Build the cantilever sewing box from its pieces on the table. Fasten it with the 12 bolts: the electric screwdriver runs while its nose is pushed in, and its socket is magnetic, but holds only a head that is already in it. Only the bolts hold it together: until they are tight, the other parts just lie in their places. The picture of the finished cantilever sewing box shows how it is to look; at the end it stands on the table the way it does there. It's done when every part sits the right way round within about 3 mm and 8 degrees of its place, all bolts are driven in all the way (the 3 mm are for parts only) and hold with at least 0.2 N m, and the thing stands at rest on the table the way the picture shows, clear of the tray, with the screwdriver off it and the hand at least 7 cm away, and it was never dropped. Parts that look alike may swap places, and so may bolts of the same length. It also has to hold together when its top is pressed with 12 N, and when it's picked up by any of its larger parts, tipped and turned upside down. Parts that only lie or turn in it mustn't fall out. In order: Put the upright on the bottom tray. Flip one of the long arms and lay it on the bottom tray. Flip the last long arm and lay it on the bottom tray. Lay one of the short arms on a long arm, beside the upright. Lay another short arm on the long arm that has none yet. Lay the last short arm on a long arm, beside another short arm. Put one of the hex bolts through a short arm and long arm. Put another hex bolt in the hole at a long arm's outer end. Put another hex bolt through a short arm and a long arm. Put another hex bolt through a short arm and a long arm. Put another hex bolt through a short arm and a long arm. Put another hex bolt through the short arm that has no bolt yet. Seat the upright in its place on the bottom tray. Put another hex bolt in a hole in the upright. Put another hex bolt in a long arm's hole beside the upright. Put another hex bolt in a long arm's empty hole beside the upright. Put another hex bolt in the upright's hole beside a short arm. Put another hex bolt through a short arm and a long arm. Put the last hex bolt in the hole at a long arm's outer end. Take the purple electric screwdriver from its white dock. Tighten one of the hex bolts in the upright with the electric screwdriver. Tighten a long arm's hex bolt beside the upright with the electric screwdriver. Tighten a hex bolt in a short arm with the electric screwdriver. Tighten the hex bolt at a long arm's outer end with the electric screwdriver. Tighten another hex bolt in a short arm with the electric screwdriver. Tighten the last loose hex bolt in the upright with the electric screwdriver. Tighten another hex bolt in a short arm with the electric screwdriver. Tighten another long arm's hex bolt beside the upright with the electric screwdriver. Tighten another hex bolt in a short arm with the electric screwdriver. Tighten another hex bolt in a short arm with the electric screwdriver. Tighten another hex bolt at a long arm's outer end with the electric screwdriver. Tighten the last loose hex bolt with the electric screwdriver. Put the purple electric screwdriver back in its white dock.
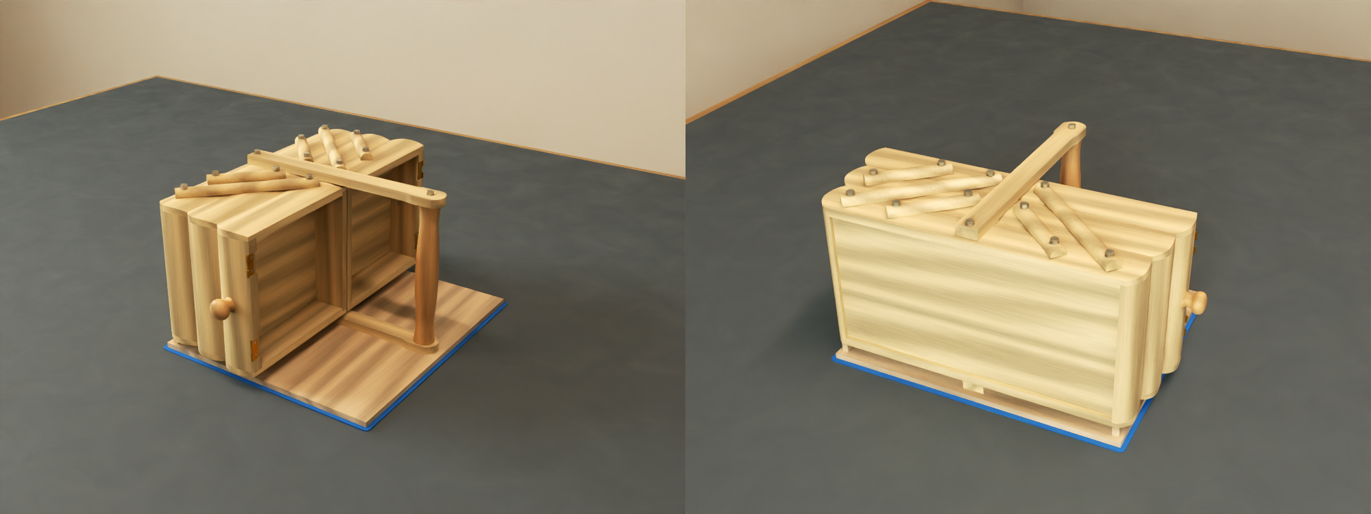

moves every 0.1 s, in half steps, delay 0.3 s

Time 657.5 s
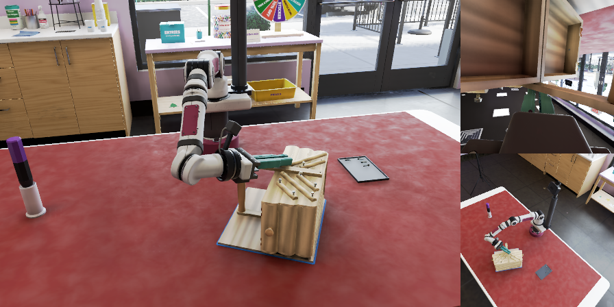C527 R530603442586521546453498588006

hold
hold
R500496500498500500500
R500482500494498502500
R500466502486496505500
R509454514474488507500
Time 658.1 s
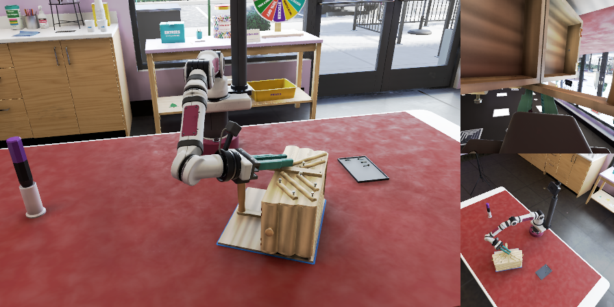C527 R530603442586520546453498588013

R523452527462480510500
R542470550454468512500
R557492570452458512500
R561514575454450510500
R559526573456448508500
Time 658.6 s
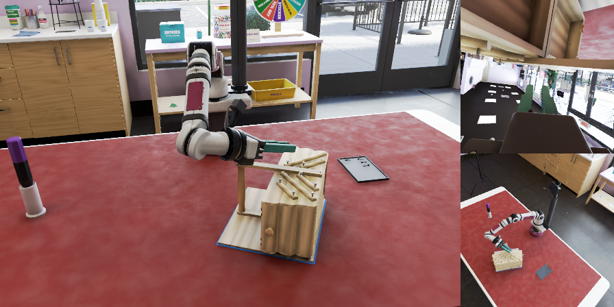C527 R532594444581533548446511584013

R559532569458446506500
R557534570460446506500
R555534566460444502500
R555532562462444500500
R553532558464444498500
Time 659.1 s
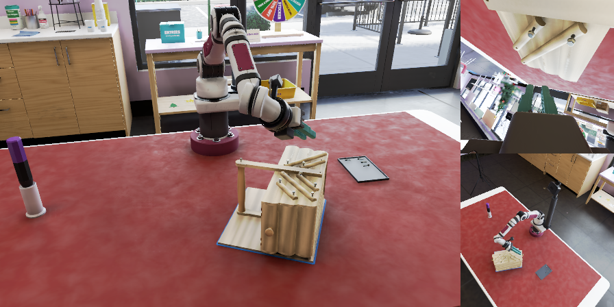C527 R548597463555560557417533545013

R551532558464444496500
R549532560466442493500
R549530562468442493500
R551530562470442491500
R551530560470442491500
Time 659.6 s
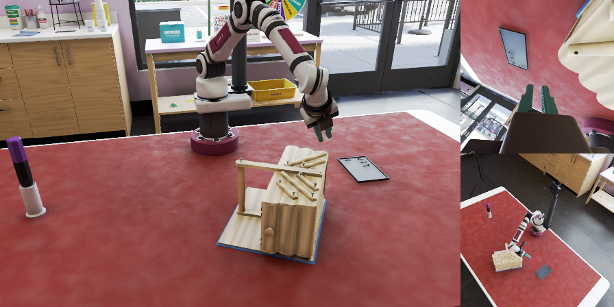C527 R562606480527580554409540487013

R549530560472442489500
R549532558473440489500
R549538558475440487500
R547544556475440487500
R542554552477440489500
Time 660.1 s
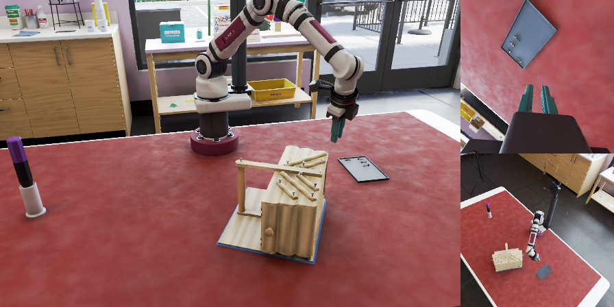C527 R574614497508592538434534433013

R536562546480442491500
R526566535482450491500
R517564521486460493500
R508550508492476496500
R502532502498490498500
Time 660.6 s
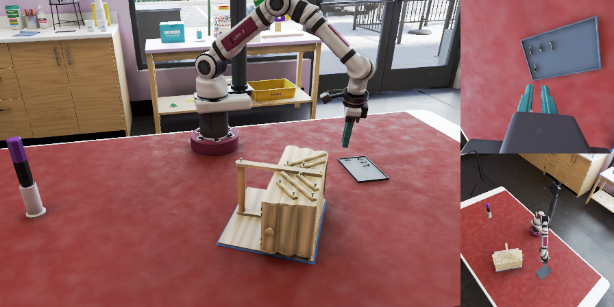C527 R585627511501598520484520403013

R500518500
R500512500
hold
hold
hold
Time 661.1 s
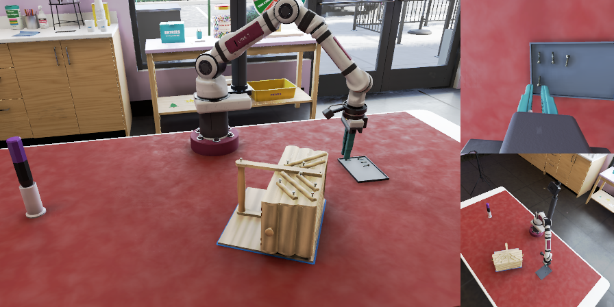C527 R587638514500599514504514401013

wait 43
R500504498
R500508498498498500500
R500510498
R498508500
R498506500
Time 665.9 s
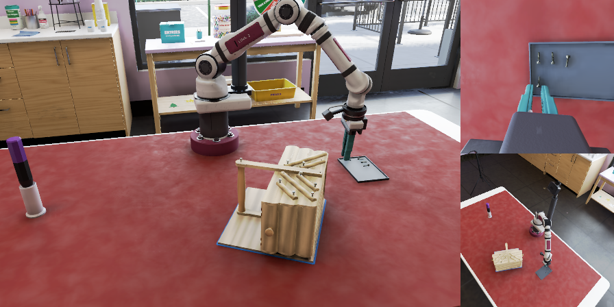C527 R587639514501599514504514401013

R500506500500500500487
hold
hold
hold
hold
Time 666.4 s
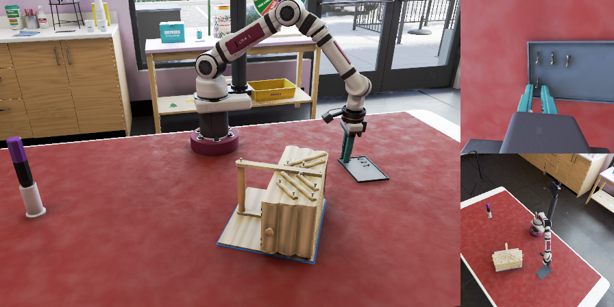C527 R587641514501599513505513401013

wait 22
R500500500
R500486500502504500500
R500466498504510500500
R498442494508524500500
R492424490512540501500
R483416481518552501500
R477416471522558501500
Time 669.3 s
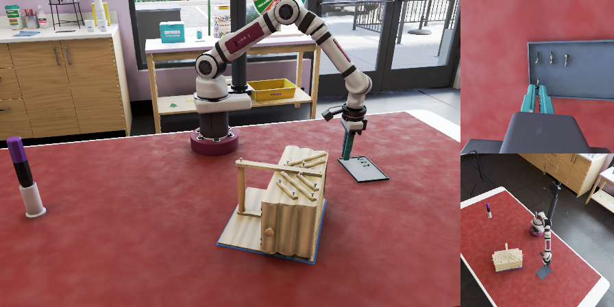C527 R587638514501599514501514401006

R466426459522558503500
R460438452524558505500
R456452446526560505500
R455464444526558505500
R453470440526558507500
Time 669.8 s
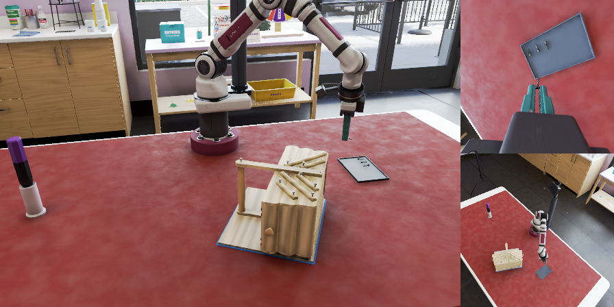C527 R583617508511596527459529413006

R453472438526556507500
R453474440528556505500
R455474440530556503500
R455474440530556501500
R455474438532554499500
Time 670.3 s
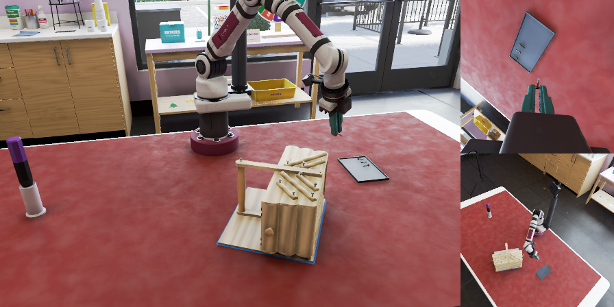C527 R571607492524588540422542455006

R453474436532554499500
R451472436534554497500
R449472436534552495500
R447472436534550493500
R447470432536550490500
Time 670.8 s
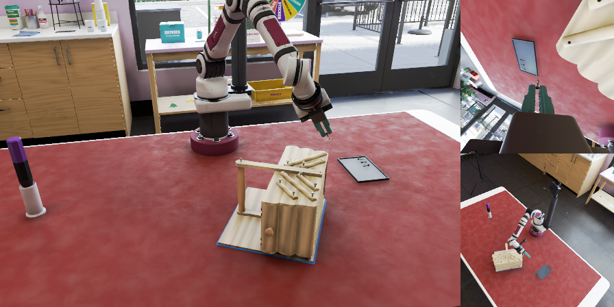C527 R559600476546576546412547511006

R445470428538550488500
R445470424537548484500
R443470424537548480500
R443472422537546478500
R440476419537542476500
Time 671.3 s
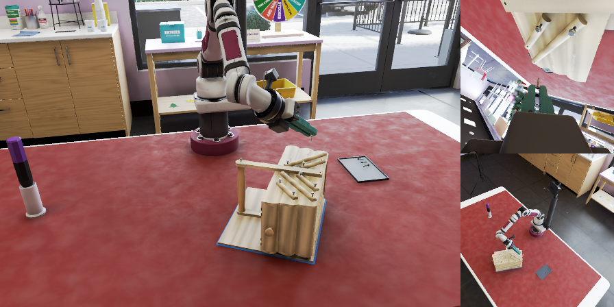C527 R545592457571557541433540562006

R447500426539536476500
R457530440539530476500
R472544461535520478500
R487544481529512485500
R498536494518506491500
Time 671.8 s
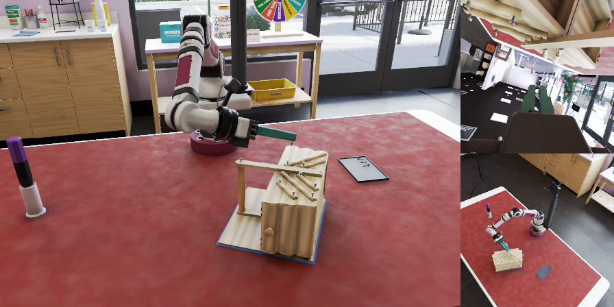C527 R530587437592530525468521592006

R502526498
R502518500
R502514502
R500510500
R500508500
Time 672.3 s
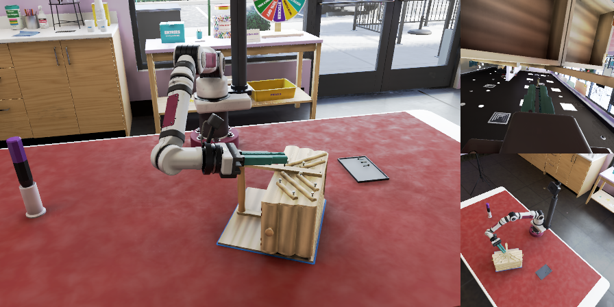C527 R525596431597514520480503598006

hold
R500502500
hold
hold
hold
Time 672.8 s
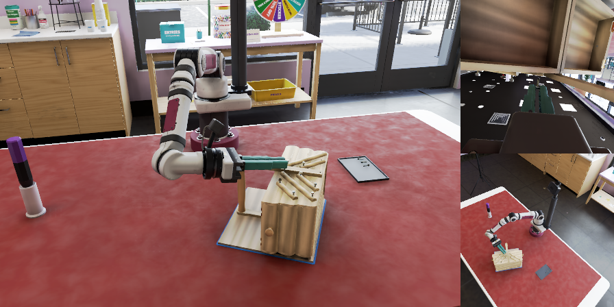C527 R526599431597514520480504598006

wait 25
R498502498
R498504498500502502500
hold
R500504500
R500504500
R500504500
R500504500500498500500
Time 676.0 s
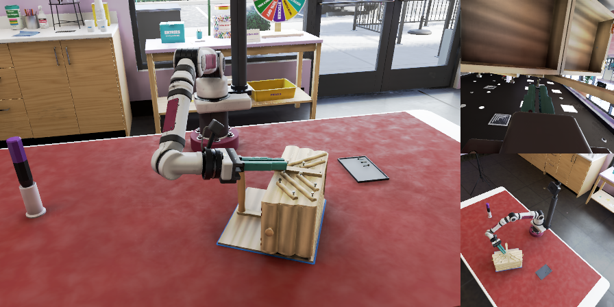C527 R525600431597515519481503598006

R500506498500498498500
R500506500
R500506500
R500506500
hold
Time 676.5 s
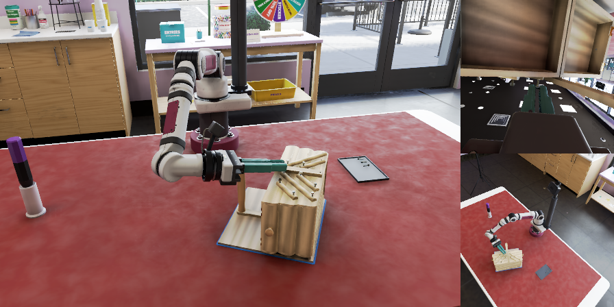C527 R525601431597515520479503598006

R500504500
R500504500
hold
R500502500
hold
